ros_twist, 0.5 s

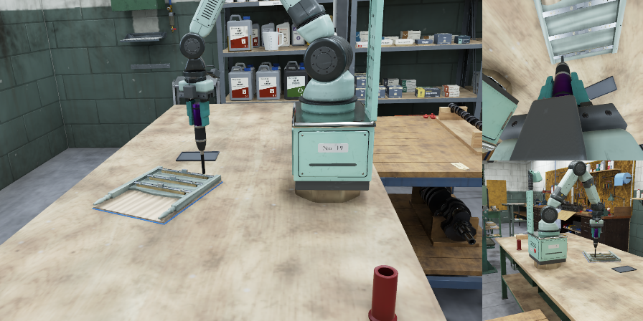R 382 -46 964, 0 0 -100, 94 -35 0, 34. Camera 81 1213 1284, 13 -93 -33, -99 -12 -5

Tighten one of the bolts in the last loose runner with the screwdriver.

twist: {linear: {x: 0.000, y: 0.000, z: -0.003}, angular: {x: 0.00, y: 0.00, z: 0.00}}
gripper: {position: 0.000}
